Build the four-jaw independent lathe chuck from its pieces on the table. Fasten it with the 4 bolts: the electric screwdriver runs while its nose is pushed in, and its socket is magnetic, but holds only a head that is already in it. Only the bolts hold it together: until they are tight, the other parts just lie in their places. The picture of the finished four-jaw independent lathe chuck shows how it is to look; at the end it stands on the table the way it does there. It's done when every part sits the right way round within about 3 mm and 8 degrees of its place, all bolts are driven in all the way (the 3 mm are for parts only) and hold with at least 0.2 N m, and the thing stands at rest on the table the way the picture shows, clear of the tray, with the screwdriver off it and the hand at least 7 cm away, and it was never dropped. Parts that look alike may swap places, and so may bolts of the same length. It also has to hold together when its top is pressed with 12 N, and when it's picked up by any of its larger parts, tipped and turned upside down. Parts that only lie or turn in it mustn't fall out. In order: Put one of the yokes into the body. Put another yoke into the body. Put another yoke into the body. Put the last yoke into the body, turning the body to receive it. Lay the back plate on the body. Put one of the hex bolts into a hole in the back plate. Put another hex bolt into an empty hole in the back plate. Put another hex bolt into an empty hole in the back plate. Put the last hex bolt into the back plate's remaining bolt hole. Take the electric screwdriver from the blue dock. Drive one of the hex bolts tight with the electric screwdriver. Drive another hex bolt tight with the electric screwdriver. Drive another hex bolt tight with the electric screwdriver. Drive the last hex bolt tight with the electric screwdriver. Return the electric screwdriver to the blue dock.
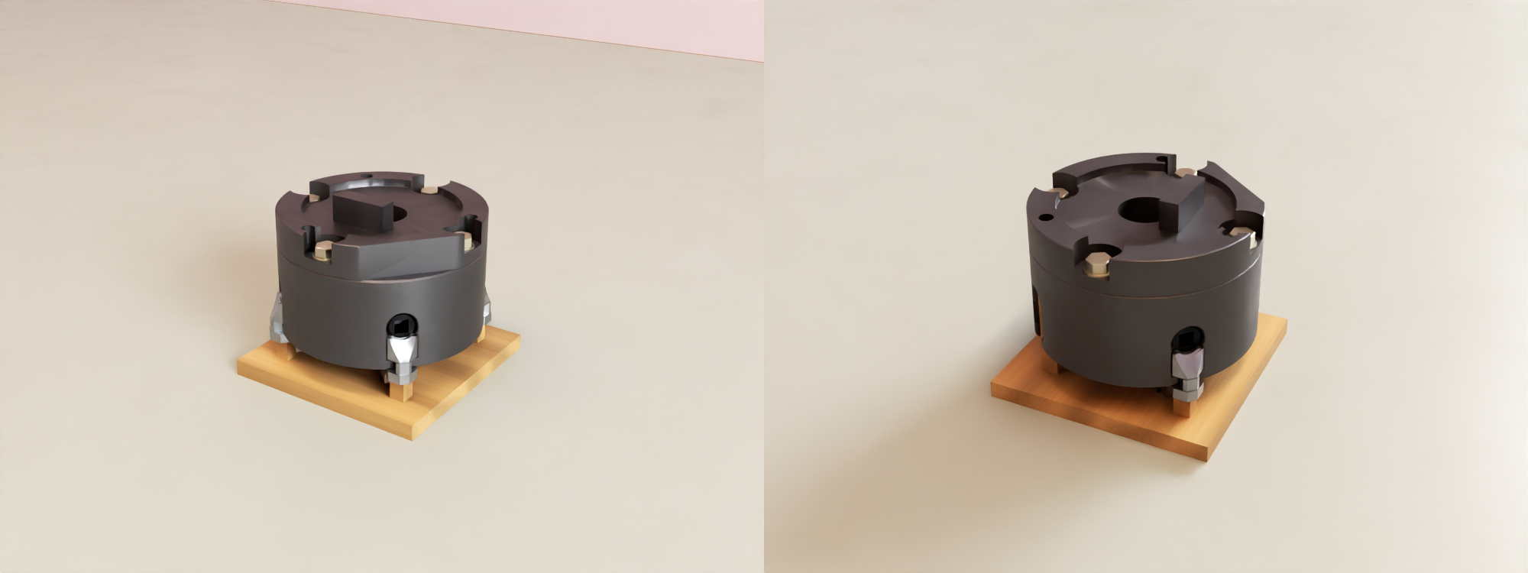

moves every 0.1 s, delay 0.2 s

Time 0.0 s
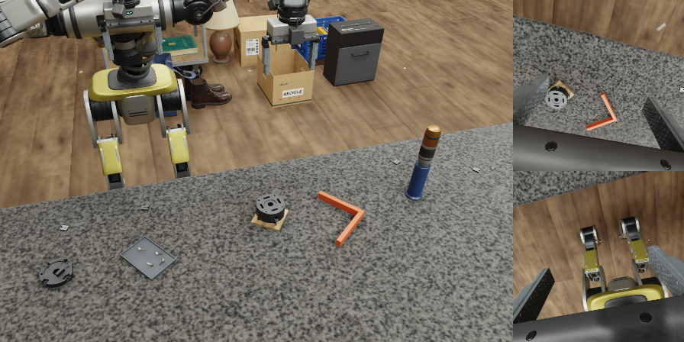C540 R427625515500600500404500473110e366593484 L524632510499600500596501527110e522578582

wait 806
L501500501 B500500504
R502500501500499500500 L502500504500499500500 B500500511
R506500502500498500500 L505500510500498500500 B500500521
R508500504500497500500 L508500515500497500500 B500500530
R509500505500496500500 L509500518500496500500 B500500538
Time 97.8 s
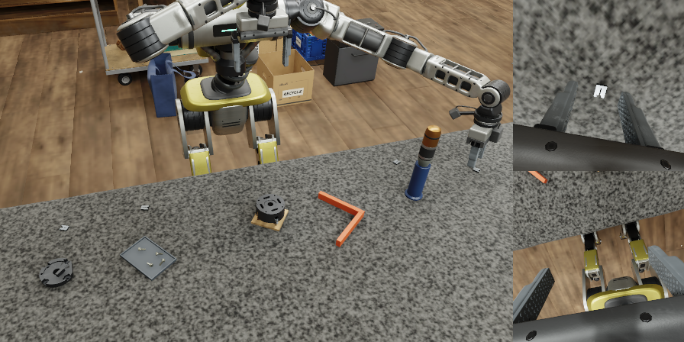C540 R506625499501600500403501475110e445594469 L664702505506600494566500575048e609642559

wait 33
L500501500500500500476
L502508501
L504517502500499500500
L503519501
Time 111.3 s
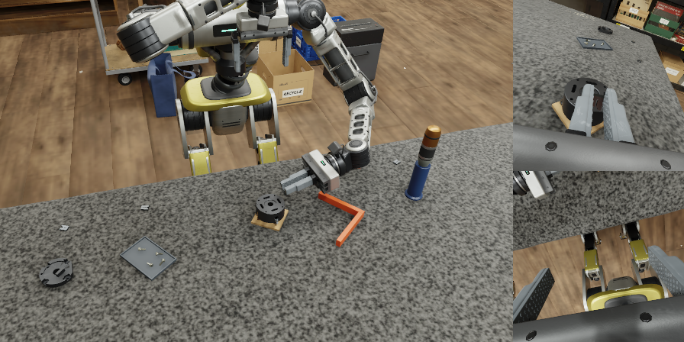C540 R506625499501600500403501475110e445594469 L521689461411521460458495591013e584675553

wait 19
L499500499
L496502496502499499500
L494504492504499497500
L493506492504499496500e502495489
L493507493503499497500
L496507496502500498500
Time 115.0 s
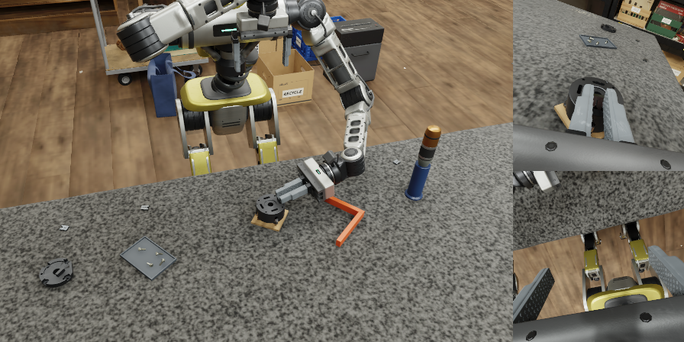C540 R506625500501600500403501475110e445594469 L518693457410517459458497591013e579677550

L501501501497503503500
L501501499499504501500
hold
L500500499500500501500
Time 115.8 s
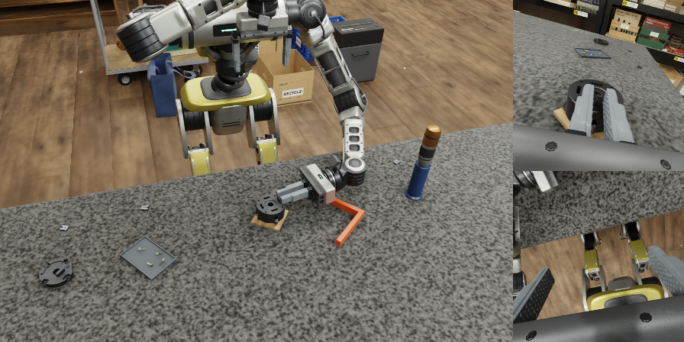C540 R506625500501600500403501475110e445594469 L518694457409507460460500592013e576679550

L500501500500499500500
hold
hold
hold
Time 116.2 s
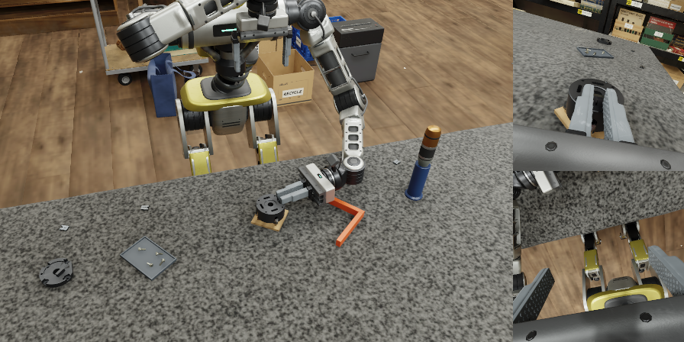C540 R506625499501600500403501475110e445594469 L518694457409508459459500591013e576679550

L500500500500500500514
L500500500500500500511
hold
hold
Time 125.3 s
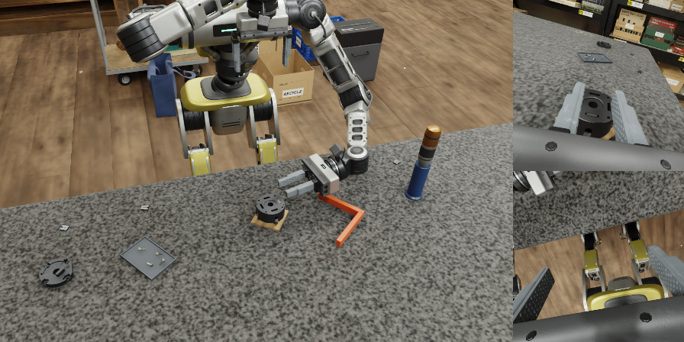C540 R506625499501600500403501475110e445594469 L520686458410511458458500591032e580677552

L542496525512497481500
L544497527512497480504
L545498528513498479500
L546500528513498479504
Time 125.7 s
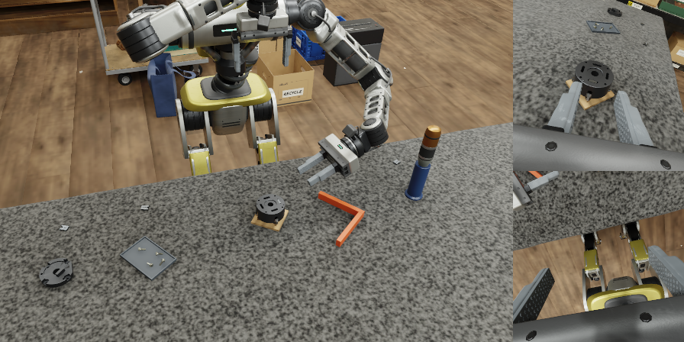C540 R506625499501600500403501475110e445594469 L539684469420543459453497588043e600660561

L548501528513497480500
L549503529513497480500
L549505528513497479500
L549506528513497479500
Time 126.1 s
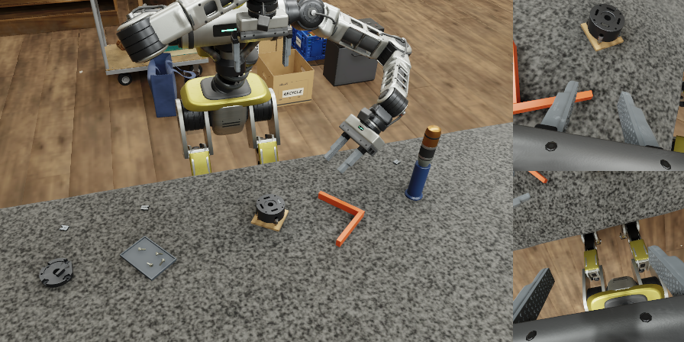C540 R506625499501600500403501475110e445594469 L557684480436569466449495586047e608646567

L550506530513498479500
L550508531513498479504
L548510531513497480500
L547511530512497480497
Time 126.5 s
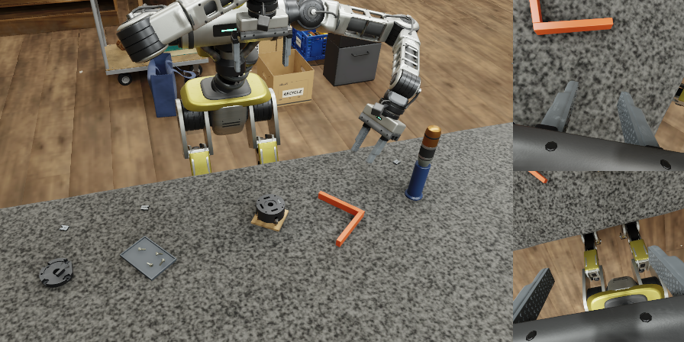C540 R506625499501600500403501475110e445594469 L581687494466592481443496582051e612630575

L546514529512497479500
L543516527512497480500
L538518524511497483500
L528519518508498488500
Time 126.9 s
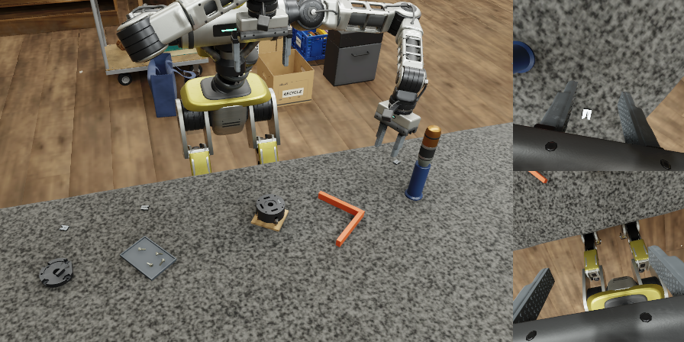C540 R506625499501600500403501475110e445594469 L598692505492600495439499580048e613625577

L515519509
L505516503501500498500
hold
hold
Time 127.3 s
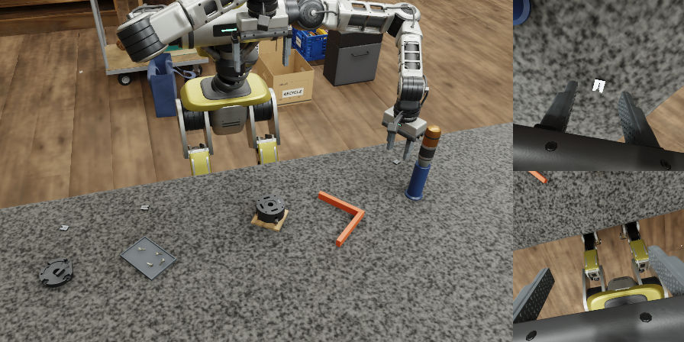C540 R506625499501600500403501475110e445594469 L608700511507600504437501578048e613626577

hold
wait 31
L500502500500500500490
L500507501
L499512502500500500478
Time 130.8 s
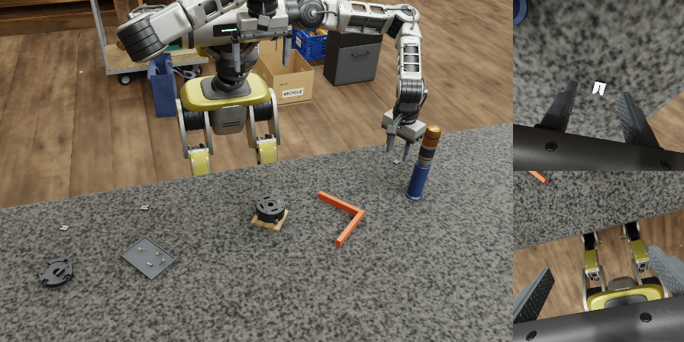C540 R506625499501600500403501475110e445594469 L608701511507600504438501578048e612626577

L499516502
L500517501
L501514501
L501509500
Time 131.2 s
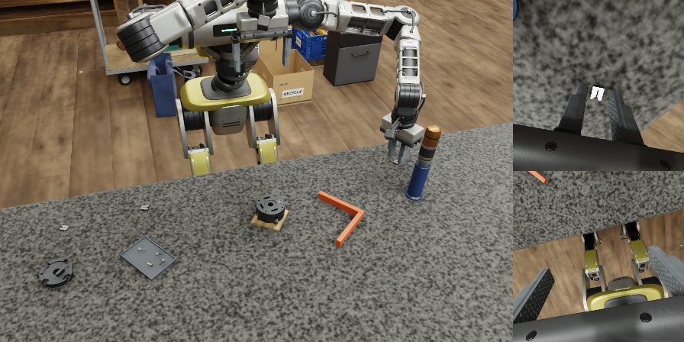C540 R506625499501600500403501475110e445594469 L608706512507600504438501578026e612629577

L500505500
L500502500500500500503
L500501500500500500474
hold
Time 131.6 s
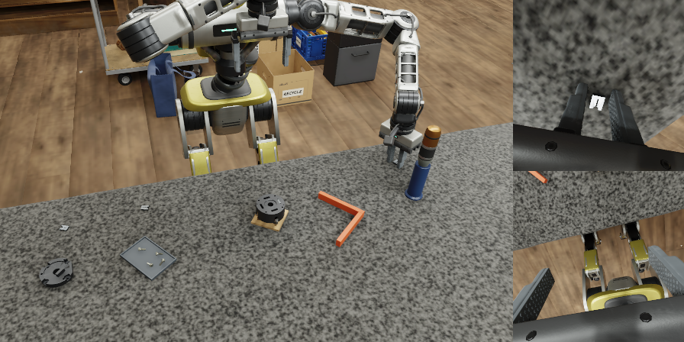C540 R506625499501600500403501475110e445594469 L608709512507600504438501578026e612630576

L501501500
hold
hold
hold
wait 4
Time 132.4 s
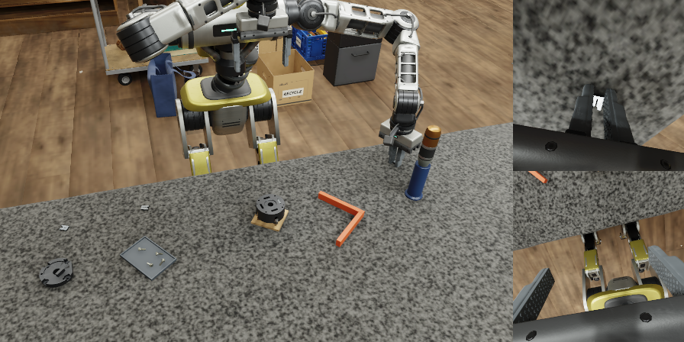C540 R506625499501600500403501475110e445594469 L608709512507600504438501578013e612630576

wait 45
L500497500
L500488500
L500475497498499503500
L498462491493497509500
L497453486488496514500
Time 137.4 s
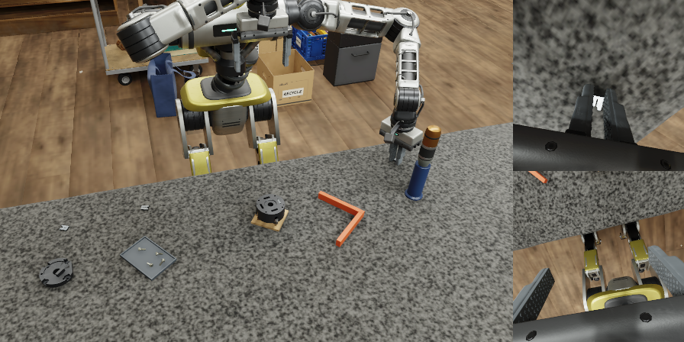C540 R506625499501600500403501475110e445594469 L608706512507600504437501578013e612629577

L496448481484495519500
L495446477482494521500
L494446474480493522500
L492448473479492522500e495482513
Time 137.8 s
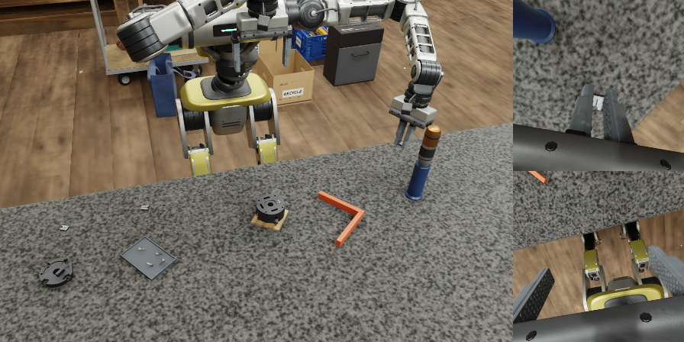C540 R506625499501600500403501475110e445594469 L606683504481597482431500573013e612611583

L489450474479491522500
L484452473478490520500
L477457473477489518500
L469464473475488514500
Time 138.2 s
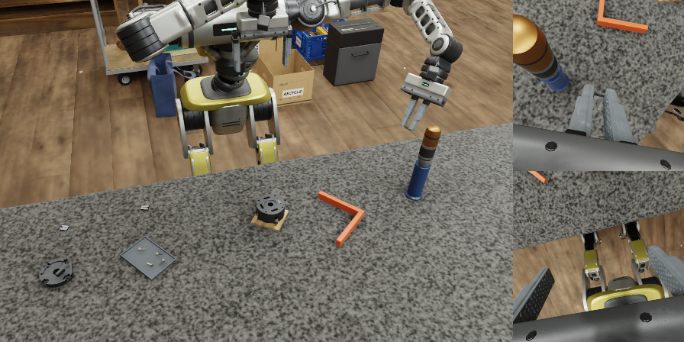C540 R506625500501600500403501475110e445593469 L603664494460580454424499565013e610605587

L461477474475486510500e494501516
L454490476476486506500e498514511
L452502478478487503500
L452511481481488500500
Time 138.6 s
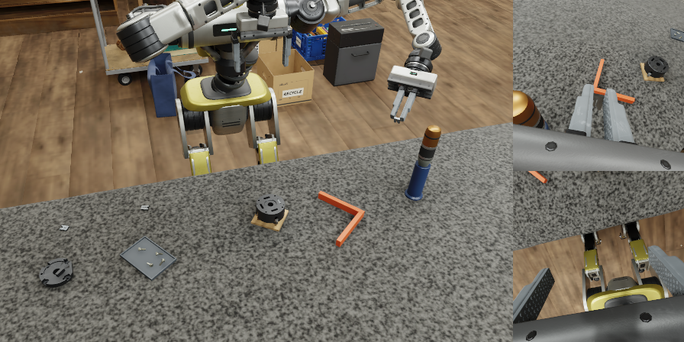C540 R506625499501600500403501475110e445594469 L588651483460550423413505548013e607602593

L453517485484489498500e511526474
L455519487485489498500
L457522487487489499500
L459525487490489499500
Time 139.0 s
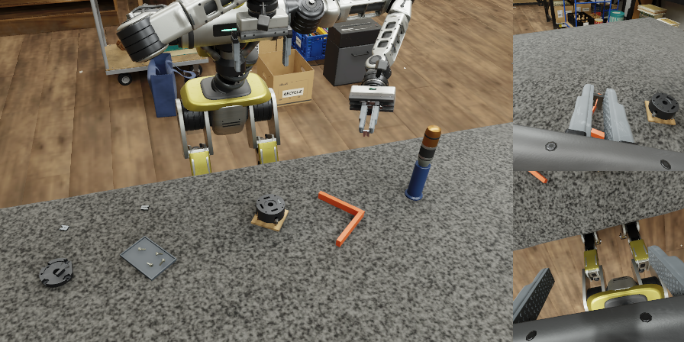C540 R506625499501600500403501475110e445594469 L568656475475526407406516530013e610612589

L460525487492490499500
L459524487493489500500
L459524488495488502500
L458523488497487504500
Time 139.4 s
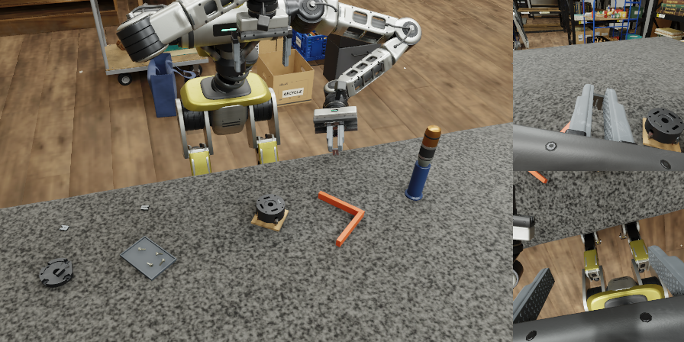C540 R506625499501600500403501475110e445594469 L548668469492511401403520510013e610640562

L457522487498486507500
L457522486500485509500
L457522485502483511500
L458521485504482512500
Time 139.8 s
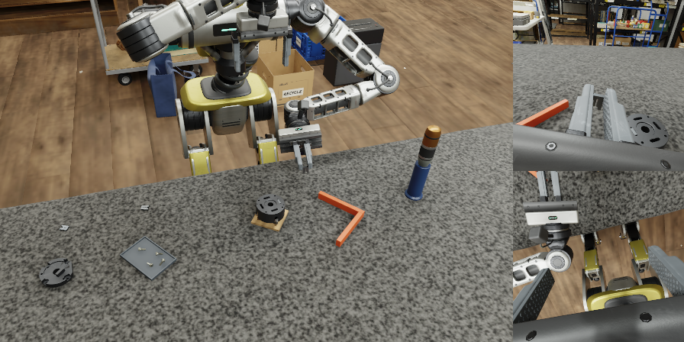C540 R506625499501600500403501475110e445594469 L530677464512508401401511489013e591666544

L460519487505481512500
L468518491505483510500e439521483
L481518496503490506500
L493515499501497503500
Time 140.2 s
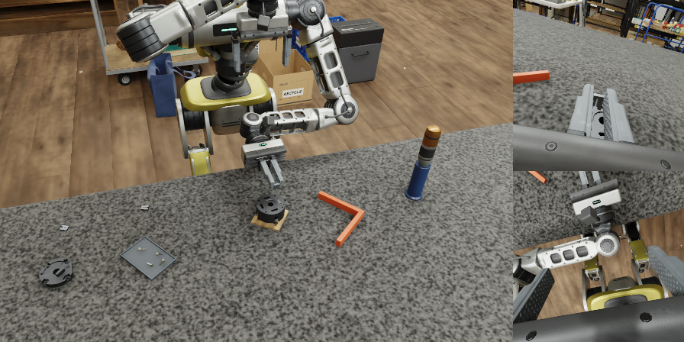C540 R506625499500600500403501475110e445594469 L515685459533517407406498466013e567679537

L499508500
hold
hold
L500500500
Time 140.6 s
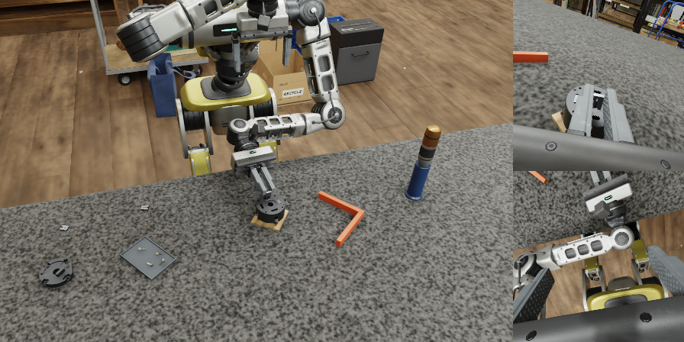C540 R506625499501600500403501475110e445594469 L512690458538520410408495460013e558682535

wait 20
L501500497501500501500
L503501491502499502500
L506501485502499502500
L509501480503499503500e503495491
L509502481503500503500
